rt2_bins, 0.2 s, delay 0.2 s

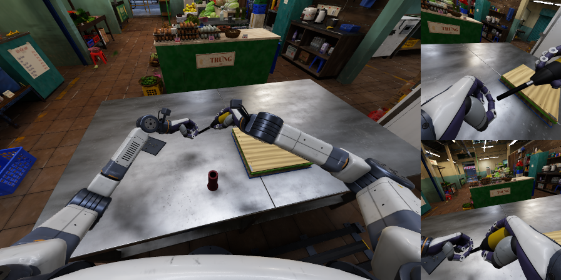R 558 -30 225, 25 68 -69, 96 -23 13, 27, tips 16 24 124, 23 66 125, 6 66 125, -10 43 56, -22 42 51. L 588 60 118, -25 -74 -62, -96 28 5, 0, tips 18 -40 107, 19 -53 108, 7 -44 67, -10 -42 60, -22 -40 54. Base. Head 0 48. Camera 129 0 595, 67 0 -74, 0 -100 0

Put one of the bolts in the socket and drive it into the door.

0 128 128 128 128 128 128 224 128 128 128 128 128 128 128 128 128 128 128 128 128 128 128 129 129 126 128 128 128 254 128 128 128 128 128 128 128 128 129 128 129 129 128 128 128 128 128 128 128 128
